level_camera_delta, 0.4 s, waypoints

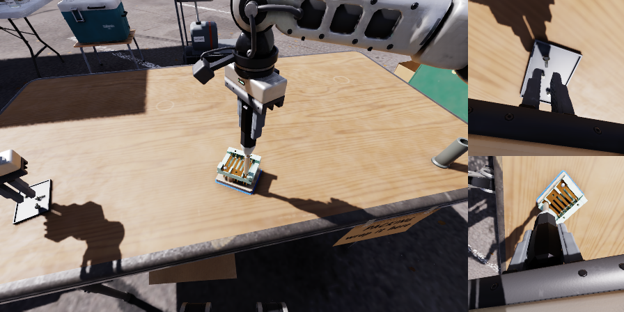R 33 272 316, 1 100 0, -56 1 83, 33. L -535 450 258, 0 100 -1, -83 0 -56, 15. Base. Head 0 49. Camera 499, 0 75 66, 100 0 0

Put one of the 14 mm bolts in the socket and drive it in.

R499500500500500500467 L500500500 B500500500
